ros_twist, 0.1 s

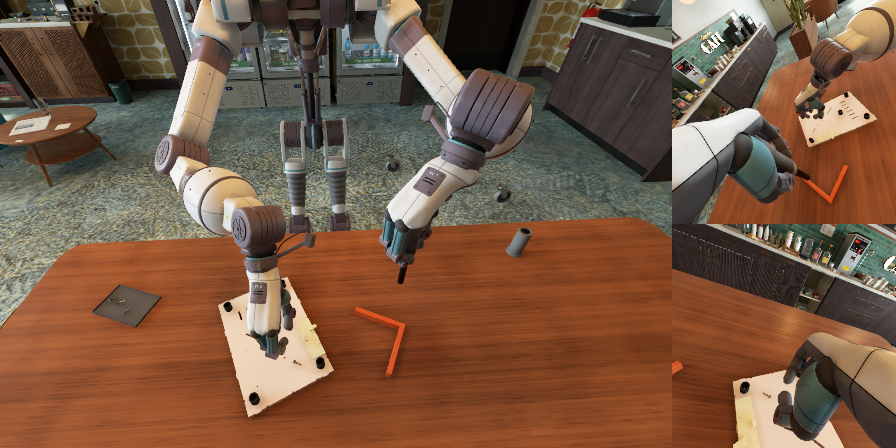R 792 -64 863, 1 20 -98, 96 -26 -4, 4, tips 24 40 134, 26 76 135, 9 54 93. L 750 185 1084, -2 9 -100, -57 81 9, 19, tips 21 -38 152, 33 -80 154, 9 -75 155. Base. Camera 1112 38 1487, -73 3 -68, 5 100 -2

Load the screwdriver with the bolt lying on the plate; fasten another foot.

right_twist: {linear: {x: 0.025, y: 0.020, z: -0.036}, angular: {x: -0.43, y: 0.11, z: -0.31}}
right_gripper: {position: 0.004}
right_thumb: {thumb_x: 0.000, thumb_y: 0.000, thumb_z: 0.000}
right_index: {index_x: 0.000, index_y: 0.000, index_z: 0.000}
right_middle: {middle_x: 0.000, middle_y: 0.000, middle_z: 0.000}
left_twist: {linear: {x: 0.000, y: 0.000, z: 0.000}, angular: {x: 0.00, y: 0.00, z: 0.00}}
left_gripper: {position: 0.003}
left_thumb: {thumb_x: 0.000, thumb_y: 0.000, thumb_z: 0.000}
left_index: {index_x: 0.000, index_y: 0.000, index_z: 0.000}
left_middle: {middle_x: 0.000, middle_y: 0.000, middle_z: 0.000}
cmd_vel: {linear: {x: 0.000, y: 0.000}, angular: {z: 0.00}}
